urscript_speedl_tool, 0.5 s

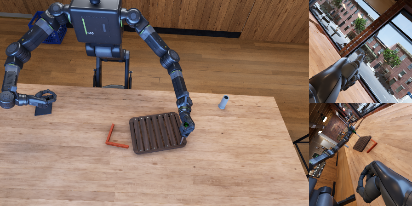R -506 937 765, 51 20 84, 78 31 -55, 0, tips 18 42 106, 19 51 107, 7 45 63, -10 43 56, -22 42 51. L 166 897 510, -67 -6 -74, -74 13 66, 0, tips 65 -95 79, 22 -33 64, 5 -30 61, -11 -27 56, -27 -39 72. Base. Camera 1881, 4 79 61, 100 -6 0

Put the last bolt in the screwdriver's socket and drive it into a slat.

speedl(in_tool([0.000, 0.000, 0.000, 0.00, 0.00, 0.00]), a=5) # right
rq_move(255) # right
set_thumb([0.000, 0.000, 0.000]) # right
set_index([0.000, 0.000, 0.000]) # right
set_middle([0.000, 0.000, 0.000]) # right
set_ring([0.000, 0.000, 0.000]) # right
set_little([0.000, 0.000, 0.000]) # right
speedl(in_tool([0.000, 0.002, 0.000, 0.00, 0.00, 0.00]), a=5) # left
rq_move(255) # left
set_thumb([0.000, 0.000, 0.000]) # left
set_index([0.000, 0.000, 0.000]) # left
set_middle([0.000, 0.000, 0.000]) # left
set_ring([0.000, 0.000, 0.000]) # left
set_little([0.000, 0.000, 0.000]) # left
set_base([0.000, 0.000, 0.000])
